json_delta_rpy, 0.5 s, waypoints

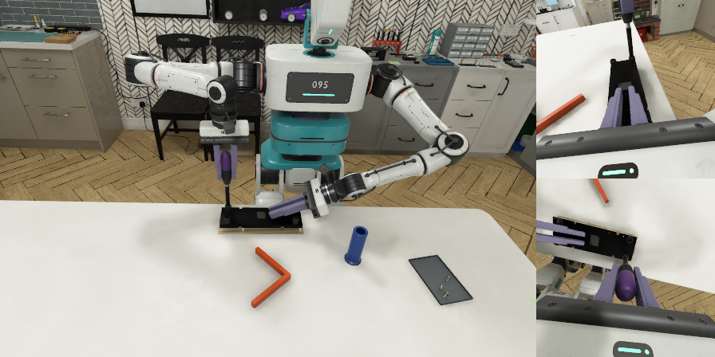R 322 -280 175, 1 0 -100, 9 -100 0, 31. L 349 -136 52, 0 -91 -42, -100 0 -1, 14. Base. Camera 1098 -203 718, -81 5 -58, 3 100 4

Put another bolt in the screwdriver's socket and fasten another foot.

{"right": {"position": {"x": 0.0, "y": 0.1, "z": -5.4}, "rotation": {"roll": 0.1, "pitch": 0.0, "yaw": 0.0}, "grip": 0.16}, "left": {"position": {"x": 0.3, "y": 0.7, "z": -2.1}, "rotation": {"roll": 0.3, "pitch": 0.0, "yaw": 0.1}}}
